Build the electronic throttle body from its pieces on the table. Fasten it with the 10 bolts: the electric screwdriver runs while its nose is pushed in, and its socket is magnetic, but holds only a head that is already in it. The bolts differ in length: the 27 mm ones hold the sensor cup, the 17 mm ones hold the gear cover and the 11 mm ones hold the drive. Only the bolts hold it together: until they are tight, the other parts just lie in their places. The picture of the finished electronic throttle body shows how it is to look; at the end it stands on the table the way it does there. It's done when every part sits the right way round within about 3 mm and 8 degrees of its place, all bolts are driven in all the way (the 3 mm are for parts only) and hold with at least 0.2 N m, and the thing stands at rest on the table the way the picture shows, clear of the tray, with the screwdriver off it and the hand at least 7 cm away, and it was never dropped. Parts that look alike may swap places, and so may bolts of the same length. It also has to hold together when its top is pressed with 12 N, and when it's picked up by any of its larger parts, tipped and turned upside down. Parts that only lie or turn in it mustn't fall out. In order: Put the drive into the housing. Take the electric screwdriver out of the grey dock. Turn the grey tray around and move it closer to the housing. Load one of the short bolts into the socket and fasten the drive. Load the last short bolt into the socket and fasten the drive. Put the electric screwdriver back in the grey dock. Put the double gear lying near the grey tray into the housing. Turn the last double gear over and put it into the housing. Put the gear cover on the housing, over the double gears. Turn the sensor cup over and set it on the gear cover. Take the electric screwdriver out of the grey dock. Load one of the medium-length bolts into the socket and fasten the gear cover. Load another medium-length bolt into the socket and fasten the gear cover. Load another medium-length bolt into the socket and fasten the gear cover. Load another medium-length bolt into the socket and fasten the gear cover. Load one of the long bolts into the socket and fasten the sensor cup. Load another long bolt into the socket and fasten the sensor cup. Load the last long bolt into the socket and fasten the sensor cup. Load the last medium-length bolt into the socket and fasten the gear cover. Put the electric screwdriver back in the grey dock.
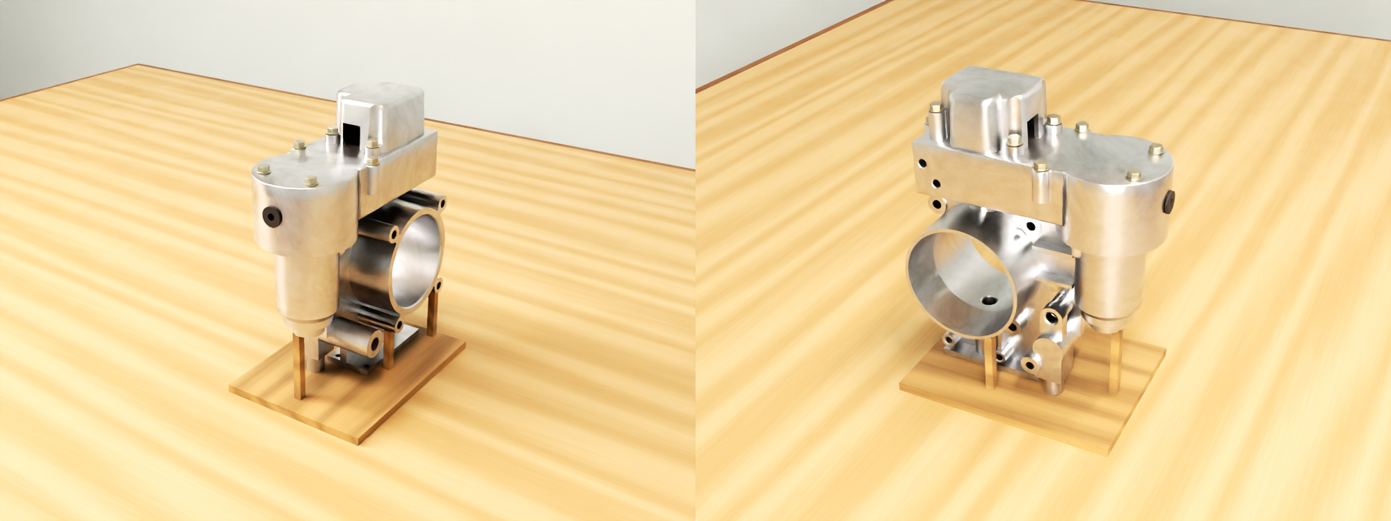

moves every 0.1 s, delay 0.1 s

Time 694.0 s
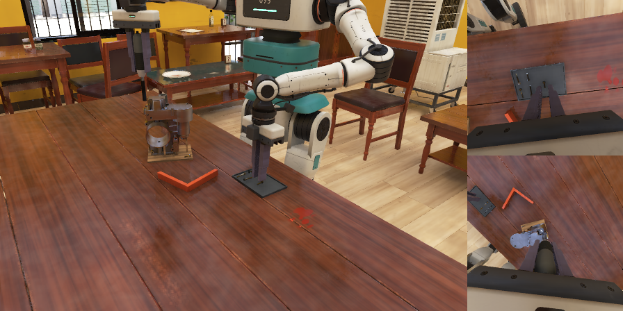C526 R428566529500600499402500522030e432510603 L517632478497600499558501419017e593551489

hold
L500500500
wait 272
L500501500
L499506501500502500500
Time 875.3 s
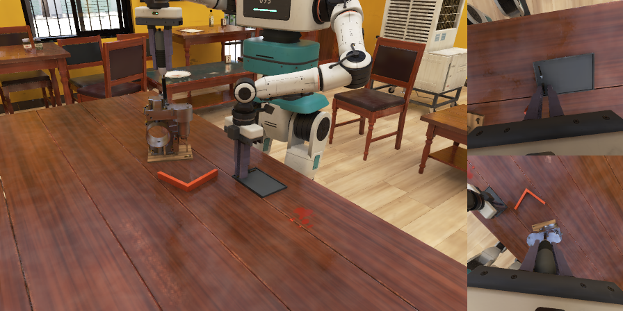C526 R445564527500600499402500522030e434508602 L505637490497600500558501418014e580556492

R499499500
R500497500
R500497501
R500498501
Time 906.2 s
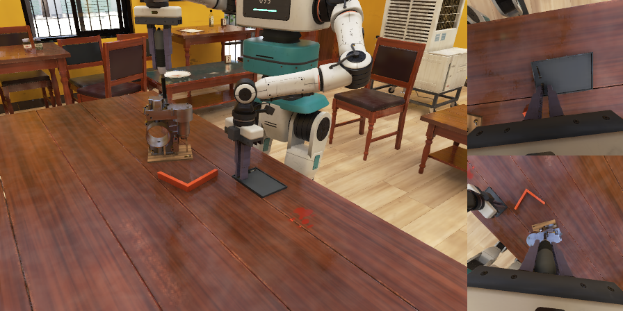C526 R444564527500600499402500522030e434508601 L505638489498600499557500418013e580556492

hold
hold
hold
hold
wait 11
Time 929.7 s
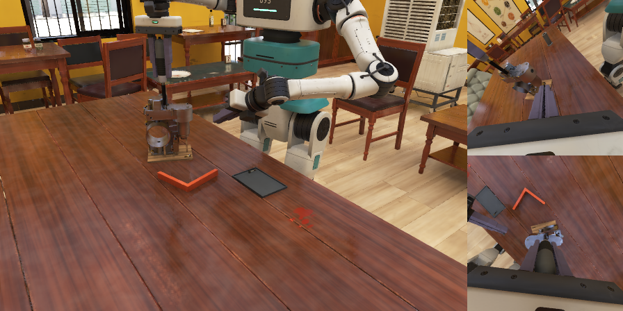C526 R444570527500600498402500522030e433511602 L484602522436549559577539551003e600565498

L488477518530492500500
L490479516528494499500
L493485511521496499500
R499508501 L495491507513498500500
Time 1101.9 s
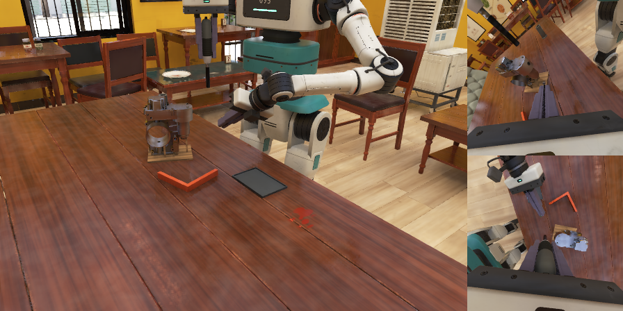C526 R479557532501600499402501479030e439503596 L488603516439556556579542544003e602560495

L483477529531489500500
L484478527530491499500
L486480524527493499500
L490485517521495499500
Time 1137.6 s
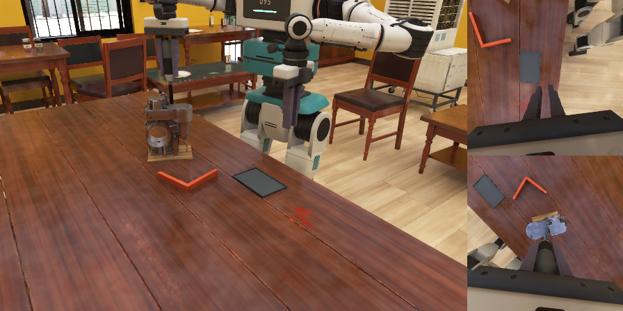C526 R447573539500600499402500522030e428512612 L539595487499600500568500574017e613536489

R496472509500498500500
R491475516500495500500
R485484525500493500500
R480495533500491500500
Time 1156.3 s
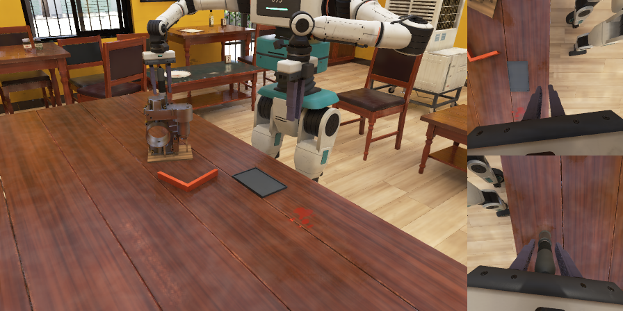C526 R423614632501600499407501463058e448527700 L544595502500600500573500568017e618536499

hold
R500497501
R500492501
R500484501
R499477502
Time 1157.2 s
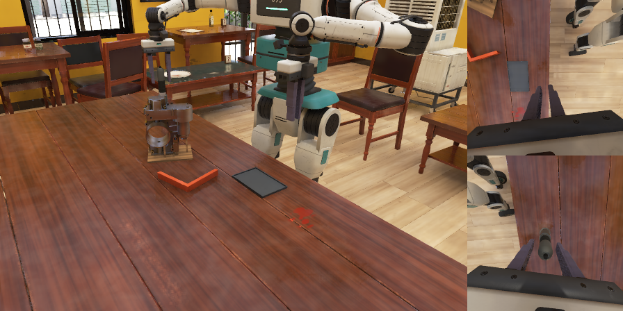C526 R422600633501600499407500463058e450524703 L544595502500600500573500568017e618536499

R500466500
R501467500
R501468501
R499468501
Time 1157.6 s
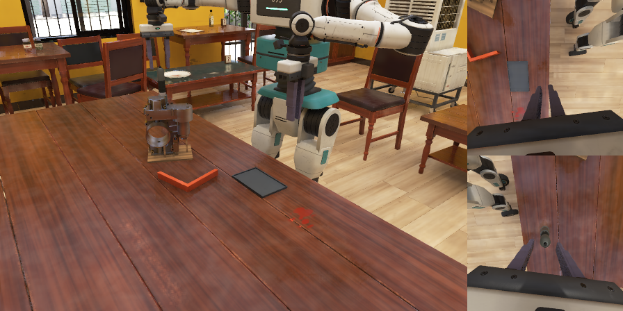C526 R422585633501600499407501463058e450522703 L544595502500600500573500568017e618536499

R499474501e499492498
R500483500
R500491500
hold
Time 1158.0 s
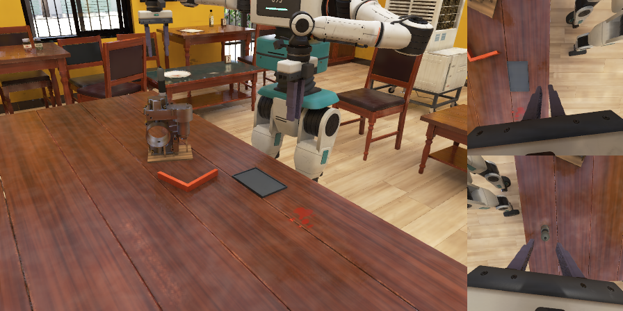C526 R422574633501600499407501463058e450519702 L544595502500600500573500568017e618536499

hold
hold
hold
hold
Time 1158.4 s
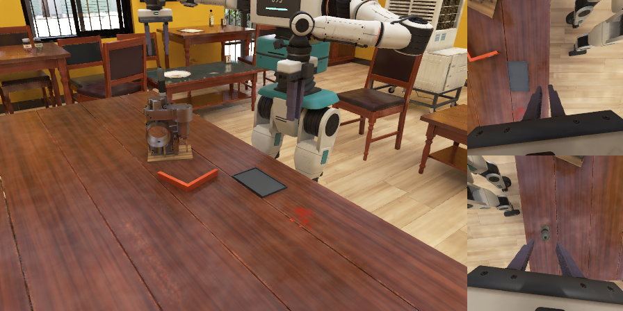C526 R422573633501600499407501463058e449519702 L544595502500600500573500568017e618536499

hold
hold
hold
hold
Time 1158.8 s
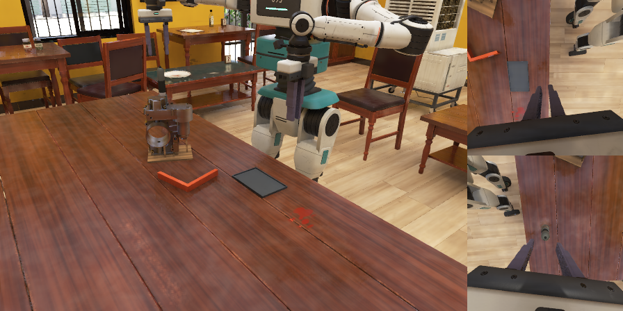C526 R422573633501600499407501463058e449519702 L544595502500600500573500568017e618536499

done
